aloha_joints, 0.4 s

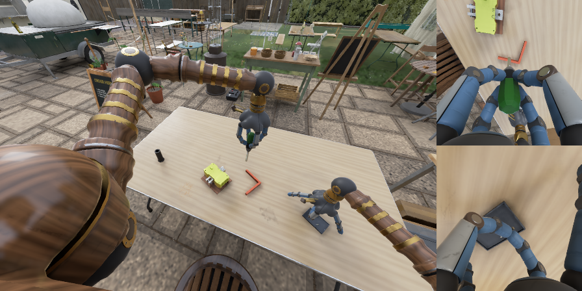R joints 69 59 -105 105 57 -85 65, 590 -333 793, 0 0 -100, 92 -40 0, 0, tips 0 -8 162, 136 0 165, 0 8 162, -136 0 165. L joints 35 105 -96 106 103 -80 -81, 645 84 1133, 0 0 -100, 87 49 0, 25, tips 0 22 178, 22 0 179, 0 -23 178, -22 0 178. Torso joints 391. Base. Head 23 46. Camera 112 30 1637, 64 27 -72, 38 -92 0
[0.610, 1.825, -1.671, 1.856, 1.789, -1.401, -1.417, 0.13, 0.000, 0.022, 0.178, 0.022, 0.000, 0.179, 0.000, -0.023, 0.178, -0.022, 0.000, 0.178, 1.198, 1.037, -1.825, 1.834, 0.989, -1.489, 1.140, 0.00, 0.000, -0.008, 0.162, 0.136, 0.000, 0.165, 0.000, 0.008, 0.162, -0.136, 0.000, 0.165, 0.391, 0.000, 0.000, 0.000, 0.394, 0.799]

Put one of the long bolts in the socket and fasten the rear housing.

[0.611, 1.826, -1.670, 1.857, 1.790, -1.402, -1.418, 0.05, 0.002, -0.005, 0.161, -0.018, 0.001, 0.150, 0.001, 0.014, 0.152, 0.015, 0.000, 0.152, 1.189, 1.048, -1.811, 1.857, 1.002, -1.509, 1.160, 0.00, 0.000, -0.007, 0.162, 0.136, 0.000, 0.166, 0.000, 0.007, 0.162, -0.136, 0.000, 0.165, 0.391, 0.000, 0.000, 0.000, 0.392, 0.799]
